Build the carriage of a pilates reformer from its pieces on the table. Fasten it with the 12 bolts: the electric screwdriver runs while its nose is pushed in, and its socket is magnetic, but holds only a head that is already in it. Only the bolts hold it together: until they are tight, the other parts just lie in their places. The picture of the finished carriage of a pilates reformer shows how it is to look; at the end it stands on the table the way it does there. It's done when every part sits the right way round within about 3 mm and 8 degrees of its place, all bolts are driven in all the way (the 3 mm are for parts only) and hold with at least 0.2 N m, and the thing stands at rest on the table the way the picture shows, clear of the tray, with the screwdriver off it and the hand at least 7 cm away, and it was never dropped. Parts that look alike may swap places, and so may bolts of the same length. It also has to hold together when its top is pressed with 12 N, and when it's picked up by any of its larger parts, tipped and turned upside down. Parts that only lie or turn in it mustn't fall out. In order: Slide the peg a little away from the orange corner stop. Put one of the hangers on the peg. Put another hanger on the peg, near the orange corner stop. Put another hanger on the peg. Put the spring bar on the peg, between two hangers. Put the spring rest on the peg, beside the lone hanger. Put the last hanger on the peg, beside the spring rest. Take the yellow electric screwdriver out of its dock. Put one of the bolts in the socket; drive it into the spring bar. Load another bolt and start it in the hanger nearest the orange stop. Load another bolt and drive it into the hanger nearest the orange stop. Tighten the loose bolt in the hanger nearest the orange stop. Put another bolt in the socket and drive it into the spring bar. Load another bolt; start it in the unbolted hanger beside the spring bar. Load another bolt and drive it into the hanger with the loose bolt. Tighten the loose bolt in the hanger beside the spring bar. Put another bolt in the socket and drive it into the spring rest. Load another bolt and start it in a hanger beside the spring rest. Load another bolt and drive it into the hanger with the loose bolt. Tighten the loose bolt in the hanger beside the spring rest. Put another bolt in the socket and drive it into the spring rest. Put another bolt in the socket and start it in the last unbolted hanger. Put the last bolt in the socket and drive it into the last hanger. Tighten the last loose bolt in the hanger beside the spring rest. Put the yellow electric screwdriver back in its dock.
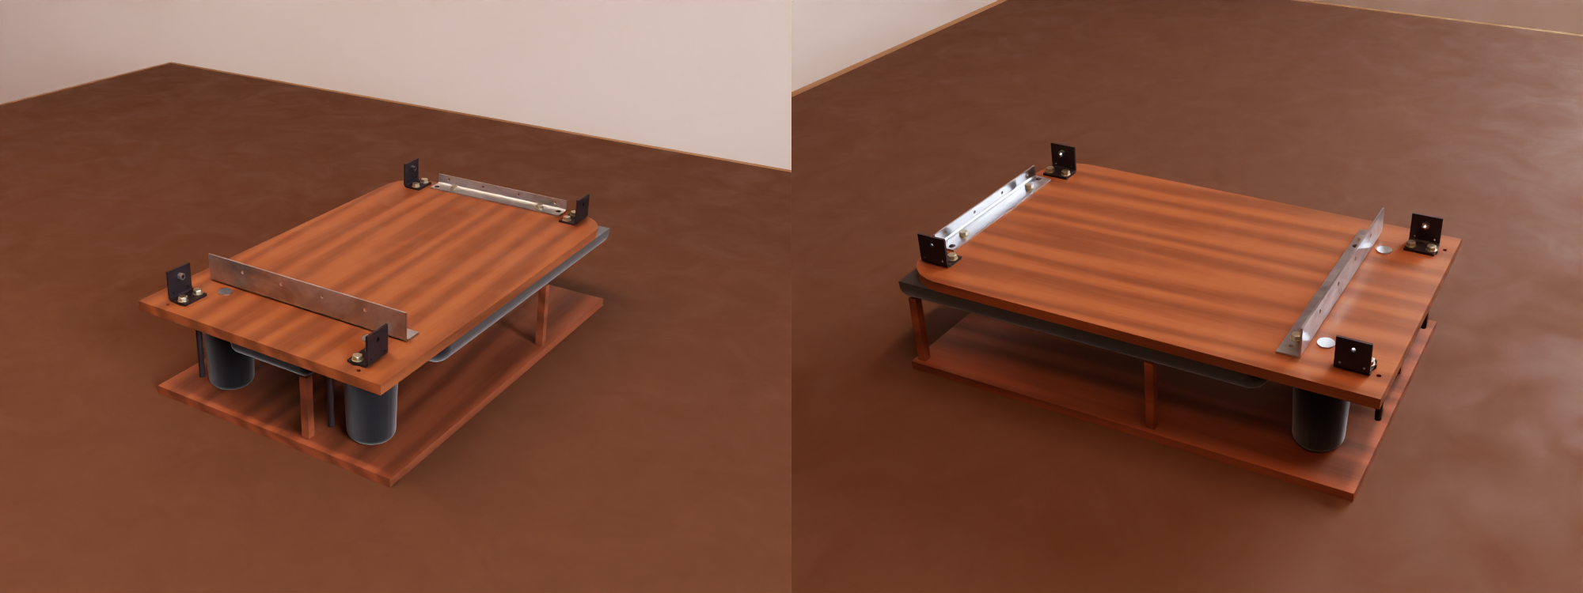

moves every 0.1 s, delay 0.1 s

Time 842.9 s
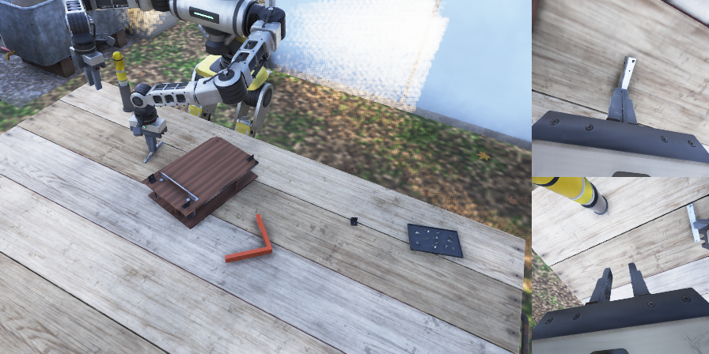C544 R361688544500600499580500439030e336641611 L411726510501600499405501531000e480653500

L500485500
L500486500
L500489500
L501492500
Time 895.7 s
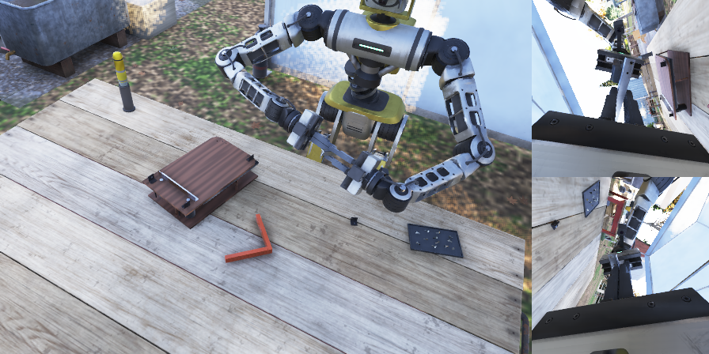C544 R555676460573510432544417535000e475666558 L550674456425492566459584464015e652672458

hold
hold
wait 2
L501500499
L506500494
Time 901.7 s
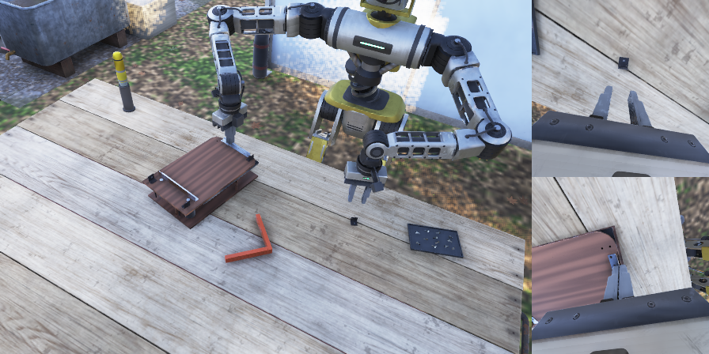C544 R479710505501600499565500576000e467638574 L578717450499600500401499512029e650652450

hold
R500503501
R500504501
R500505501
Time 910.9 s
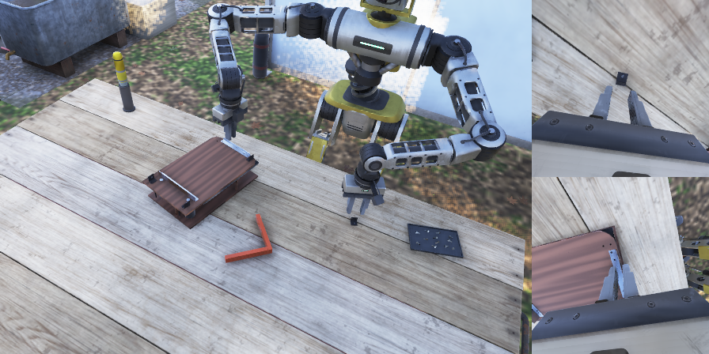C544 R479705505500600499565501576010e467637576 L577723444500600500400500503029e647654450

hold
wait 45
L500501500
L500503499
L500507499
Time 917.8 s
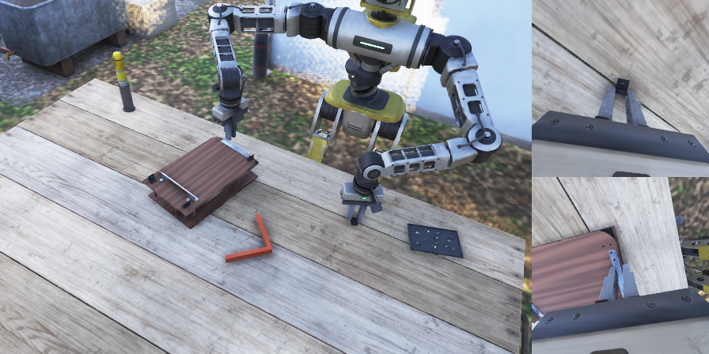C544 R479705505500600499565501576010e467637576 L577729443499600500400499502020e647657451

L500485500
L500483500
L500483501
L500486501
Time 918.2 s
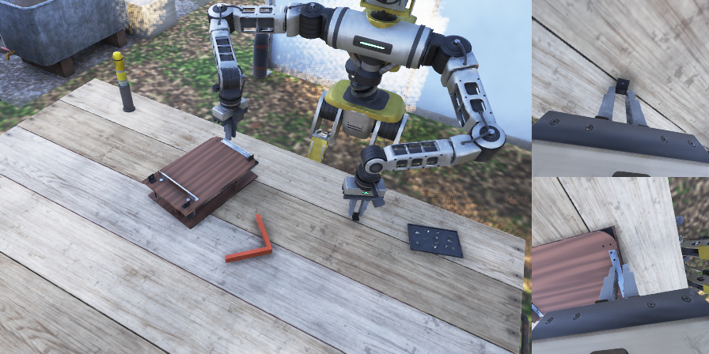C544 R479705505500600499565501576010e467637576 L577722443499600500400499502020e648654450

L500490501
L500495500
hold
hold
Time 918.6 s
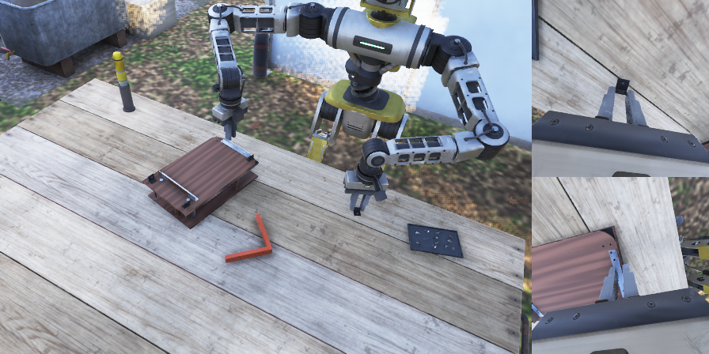C544 R479705505500600499565501576010e467637576 L577718444499600500400499502020e649653450

hold
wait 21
R503498497500499498504 L498497501500503501500
R510492492500496495500 L494492505500508504500
R518486485500491492500 L488486509499515509500
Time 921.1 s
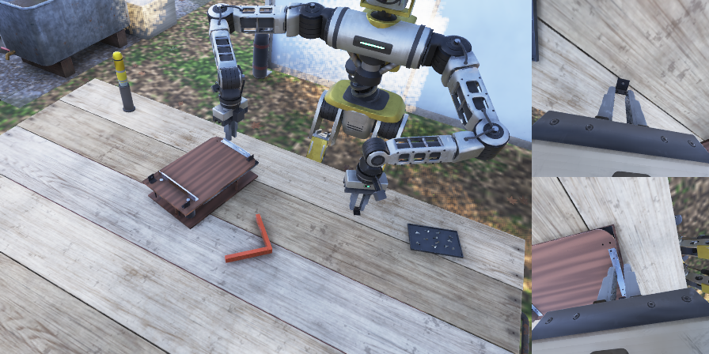C544 R481704504504600499562498578014e467637574 L576717445497600500400497508020e649652450

R525481478500487488500 L483480513498522513500
R529478474499486485504 L480477516497526514500
R530477474498485485500 L480476516495527514500
R531475474497485485503 L480474515494526515500
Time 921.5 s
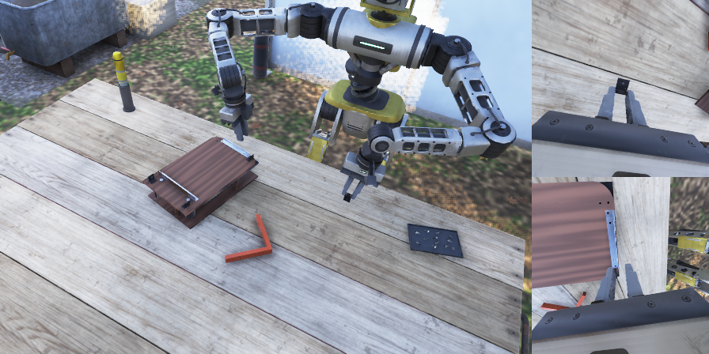C544 R493695493524597501543489589018e467637564 L568707451477597499412479544020e653650450

R533473473496485484500e503497472 L480474515492526515500
R533472472495486484503 L480474515490525515500
R532472471494486484500 L480474516489525515500
R531474470494486484503 L480475517488524515500
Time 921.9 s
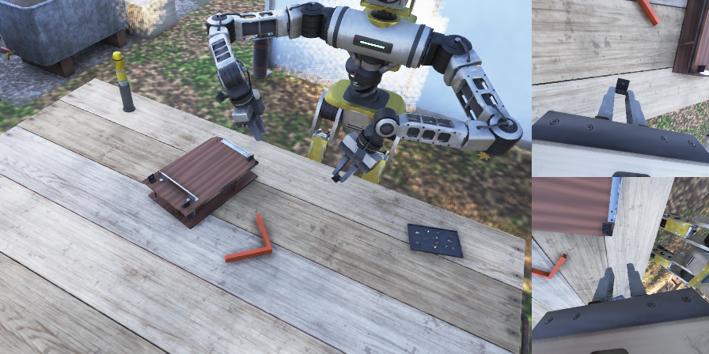C544 R508682481546589502519488597024e469637551 L559696458455589499442472576020e655648450

R531475470493487484500 L479476516487523515500e502495499
R532478474492489485500 L479476516485523515500
R532485479493491487500 L480475516484522515500
R529496485495493491500 L479479515484520515500
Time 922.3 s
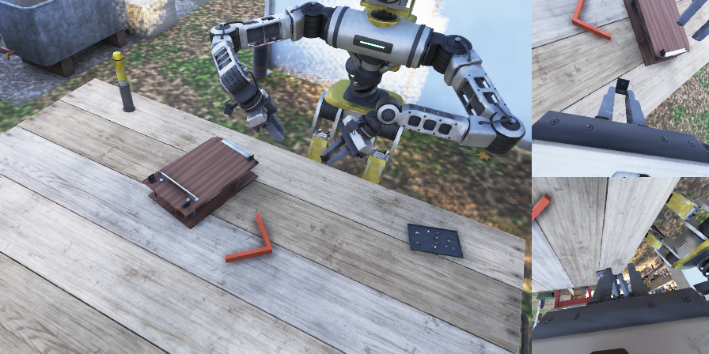C544 R522673470564577503500496600027e474639539 L550685465436577499478483596020e655647449

R524509492 L476488513485516513500
R517515497499500499505 L474498511489511509500
R512514500 L476507505495505504500
R508509502500500500497 L483510500
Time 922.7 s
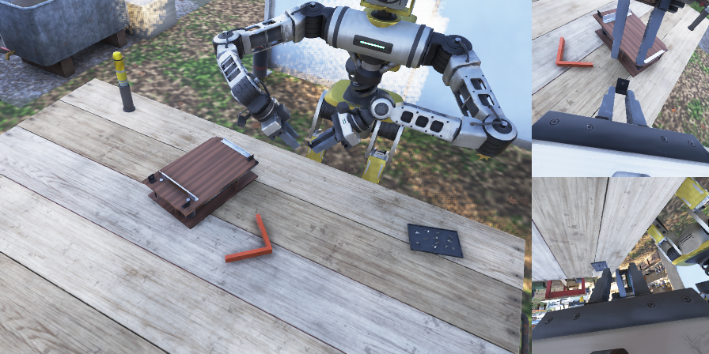C544 R530678468567574503497498600032e476643536 L539683469426567499496498600020e649650449

R503504501 L493506499
hold
hold
L500500500499500500500
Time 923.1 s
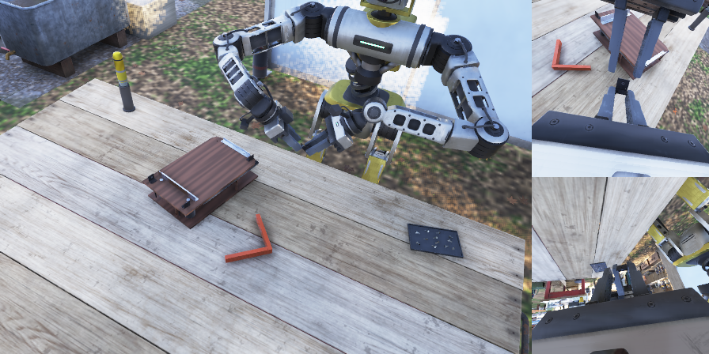C544 R531679468567575504497498600029e476643536 L537684469426567499496498600020e647651449

hold
L500500500500500500500
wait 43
R501500500
R502501501500500499500
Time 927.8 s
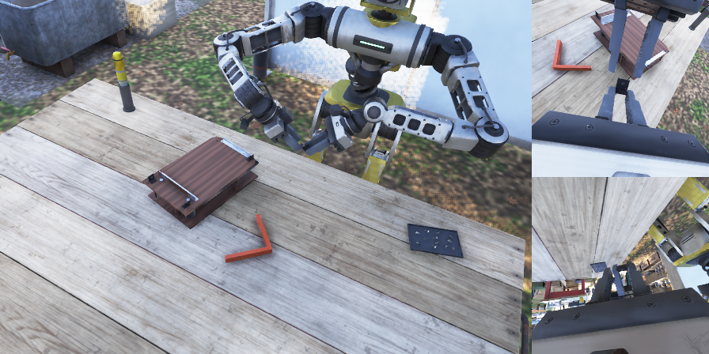C544 R531679468567575504497498600029e476643536 L537684469426567499496498600020e647651449

R503503502
R505504502
R506505501
R505505501
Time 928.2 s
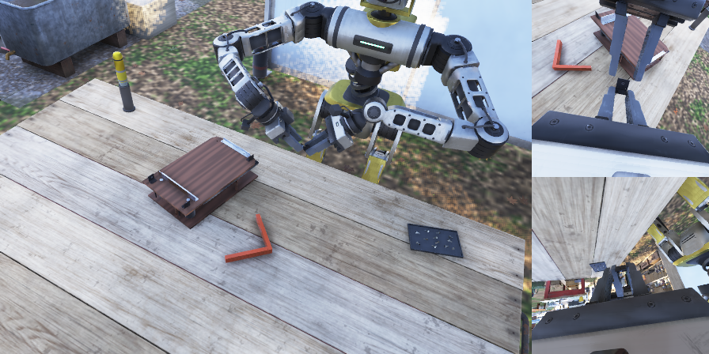C544 R532680469567574504497498600029e476644536 L537684469426567499496498600020e647651449

R504505501
R503504500
R502503499
hold
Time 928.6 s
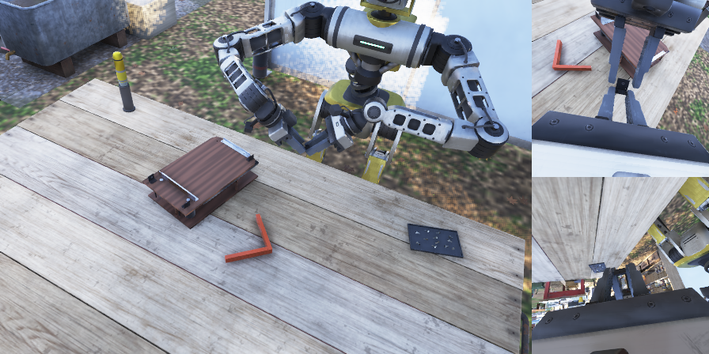C544 R534682469567574504497498600029e476645536 L537684469426567499496498600020e647651449

hold
R500500500500500500485
hold
hold
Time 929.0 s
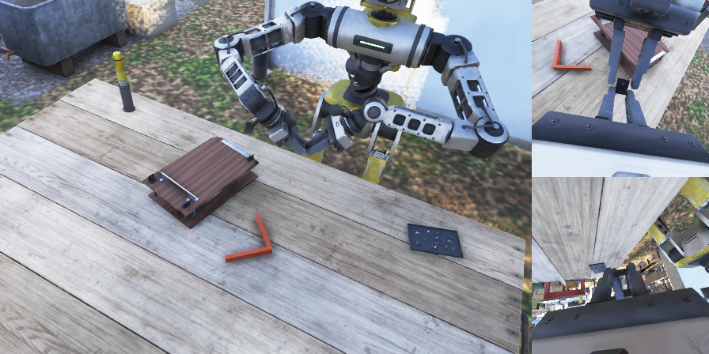C544 R534682469567574504497498600019e476645536 L537684469426567499496498600020e647651449

hold
R500500500500500500493
R500500500500500500504
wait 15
L500500500500500500514
L500500500500500500510
hold
hold
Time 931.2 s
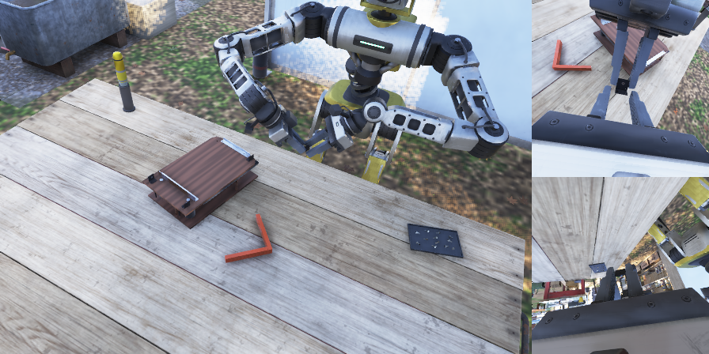C544 R534682469567574504497498600019e476645536 L537684469426567499496498600032e647651449

hold
hold
L502499500
L508494500
L514489501
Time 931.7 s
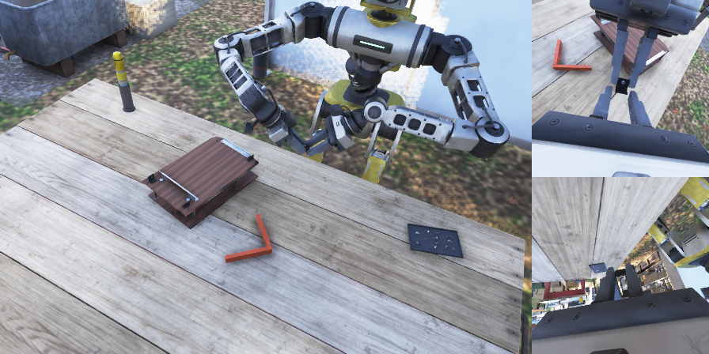C544 R534682469567574504497498600019e476645536 L538683469426567499496498600030e649650449

L515487501e515489498
R498501502500501501500e497497503 L515489499501499499500
R490502507502503503500 L517495494505496496500
R480504514504505507500 L522500489508492493500
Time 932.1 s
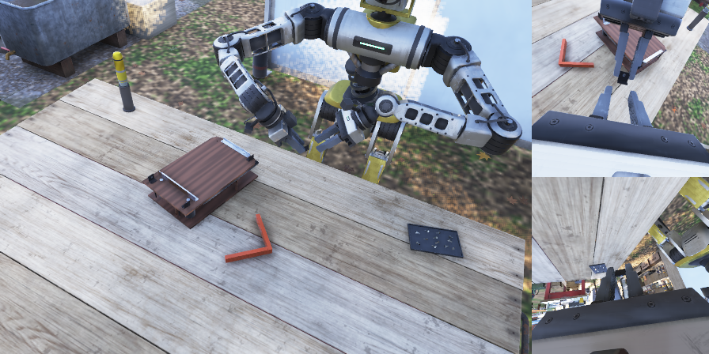C544 R532683470566575503499497600019e475644537 L546679468428569499494495600030e655646449

R468508521505507511500 L532503484512487488500
R460511526506510513500 L540505480514484485500
R456512527507511513500 L543505479514482485500e524485505
R455512527507511514500 L543505478514480485500
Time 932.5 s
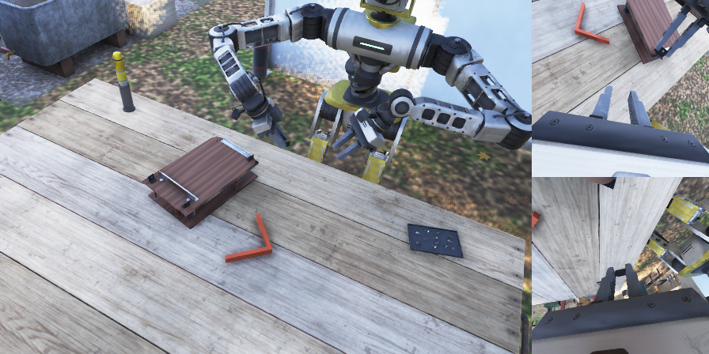C544 R516687480552586502514490598019e470641549 L562681460443582499469480593030e665641451

R456511527506511514500 L543506478512479484500
R457510526505512514500 L544506478511479484500
R457509527505512514500e496490529 L544505479510479484500
R457508527504512514500 L543505479508478484500
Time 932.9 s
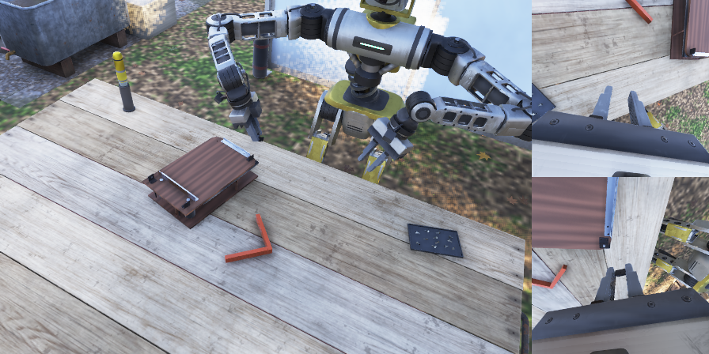C544 R497691492533595501534487593019e467637562 L581683451463593499437476573030e674637454

R458506527503513514500 L543507480507478484500
R458506527502513513500 L544509480506477484500
R457505526502513513500 L543509479504477484500
R459508526502512513500 L540507481503479485500
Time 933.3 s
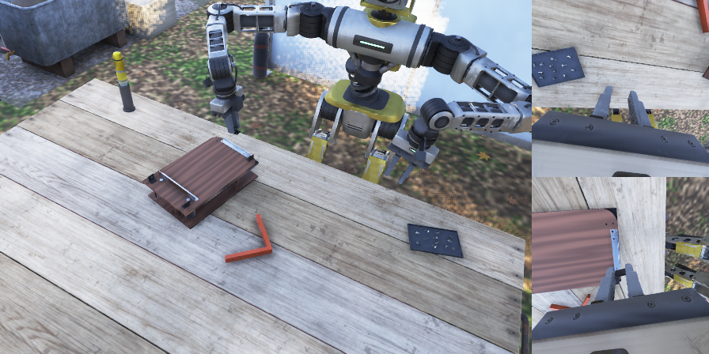C544 R478694504513599500554493584019e467635576 L601687442486599499411488545030e679635457

R466512522501510512500 L532504485501483488500
R476515516500508509500 L522502490500488491500
R488518508 L511501495
R497519503500501501500 L503501498500499499500
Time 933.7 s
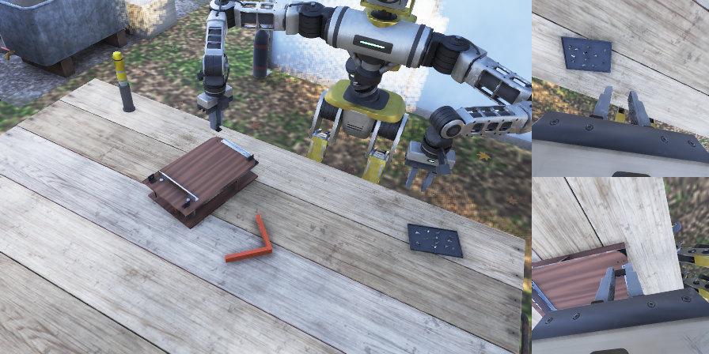C544 R467700511500600500564500577019e468635582 L611688438499600500404500527030e681635458

R500515500
R500510499
hold
R500501500
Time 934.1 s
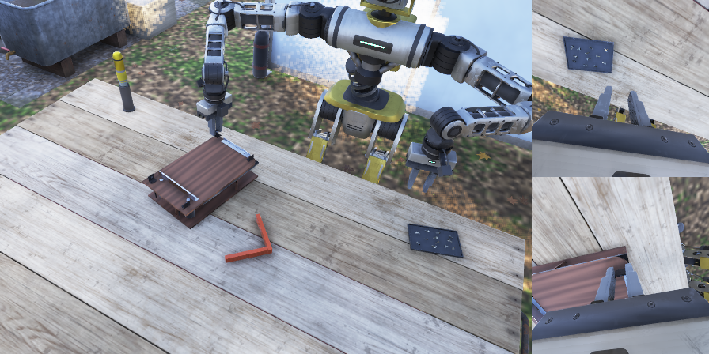C544 R467705511500600500564500577019e468636581 L611688437500600500404500527030e681635458

hold
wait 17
R500502500
R500505500
R500507500
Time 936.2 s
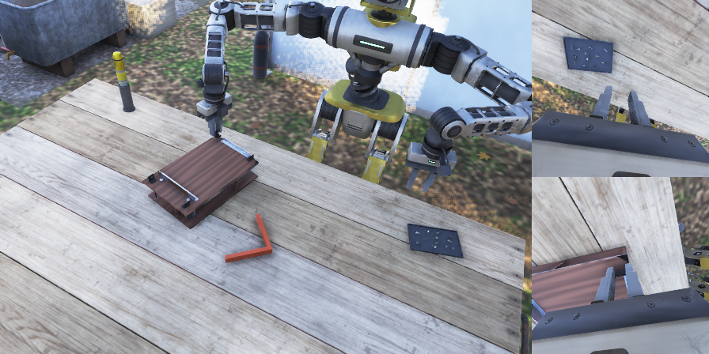C544 R467706511500600500564500577019e468636582 L611688437499600500404500527030e681635458

R500507500
R500505500
R500503500
R500502500
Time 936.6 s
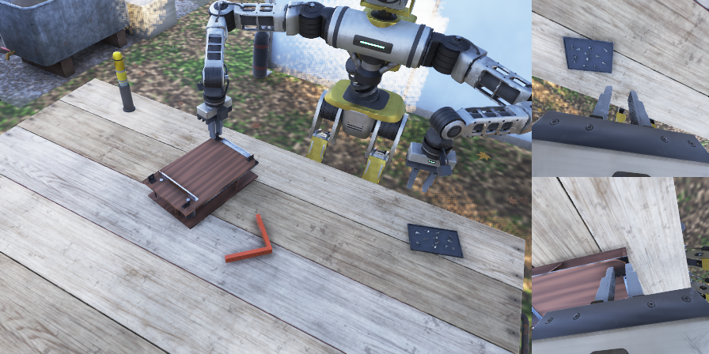C544 R467708511500600500564500577019e468637581 L611688437499600500404500527030e681635458

R500502500
R500502501
hold
hold
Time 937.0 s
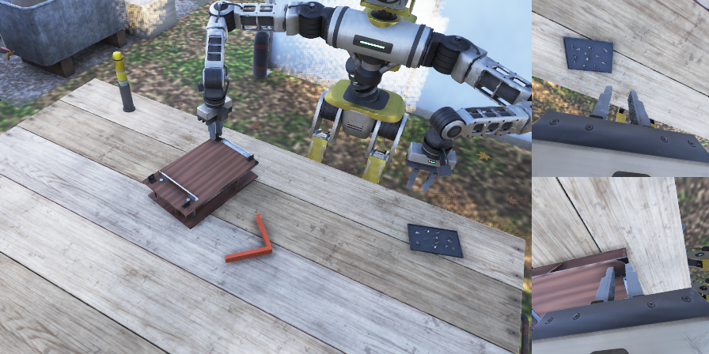C544 R467709511500600500564500577019e468637581 L611688437499600500404500527030e681635458

R500501500
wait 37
R500501500500500500514
R500501500500500500507
hold
hold
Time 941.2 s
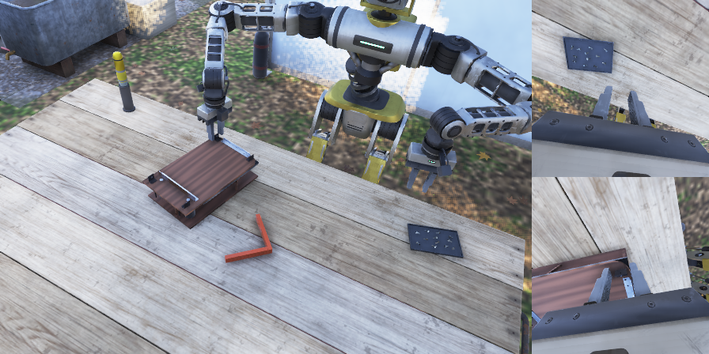C544 R467710511500600500564500577026e468637581 L611688437499600500404500527030e681635458

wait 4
R500499500
R500498500
R500496500
R500492500
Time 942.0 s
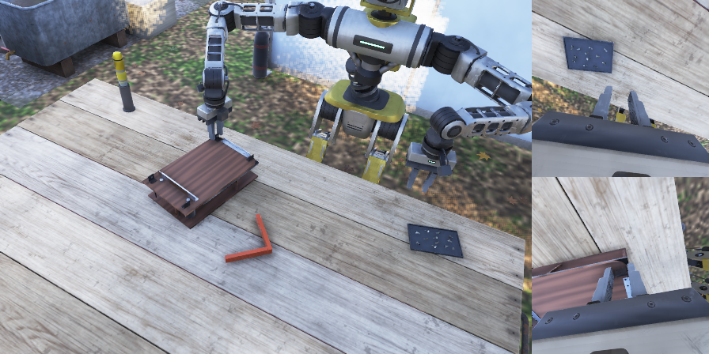C544 R467709511500600500564500577026e468637581 L611688437499600500404500527030e681635458

R500490500
R500490500
R500490500
R500492500
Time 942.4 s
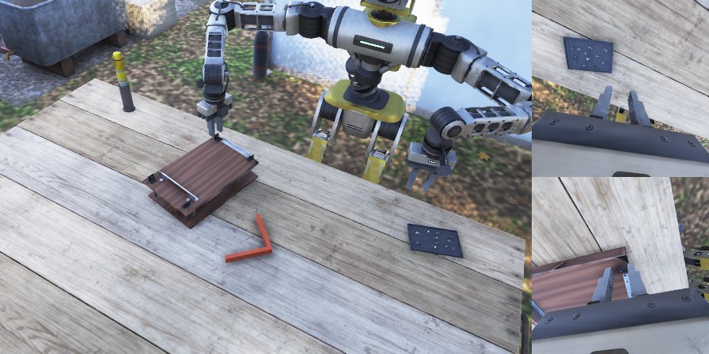C544 R467705511500600499564500577026e468636582 L611688437499600500404500527030e681635458

R500495500
R500497500
hold
hold
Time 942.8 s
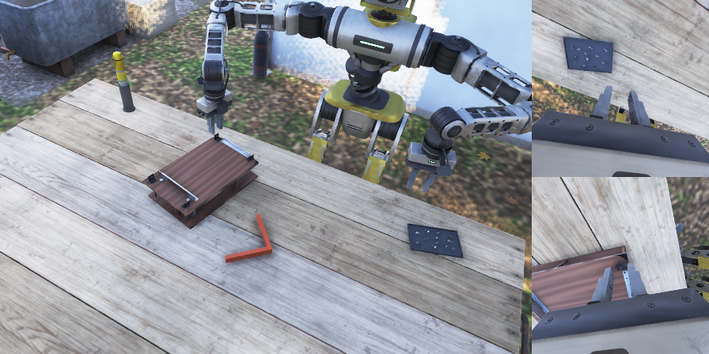C544 R467703511500600500564500577026e468635582 L611688437499600500404500527030e681635458

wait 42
R501500499499501499500
R503500497497505497500
R505499494495509495500
R508497490492513492500
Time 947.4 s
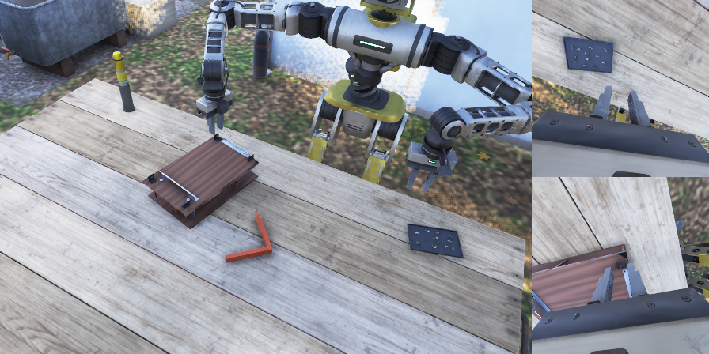C544 R468703510503600496568501573026e468635583 L611688437499600500404500527030e681635458

R510495486490518488500e501495507
R509492483488523485500
R508488478486528482500
R505483475485532479500
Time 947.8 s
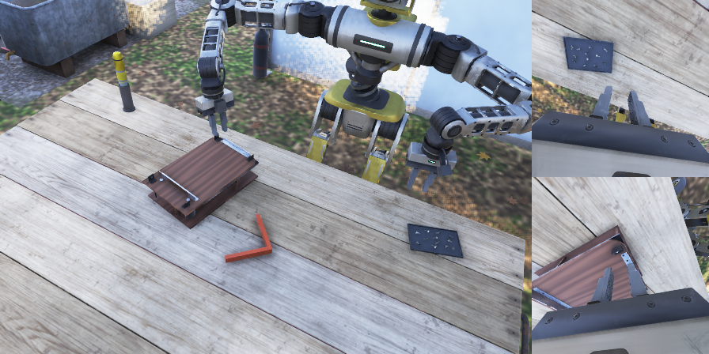C544 R471700503518596477586495550026e469634587 L611688437500600500404500527030e681634458

R499476472484537476500
R491469471483542472500
R481463471481545469500
R468459475481548466500
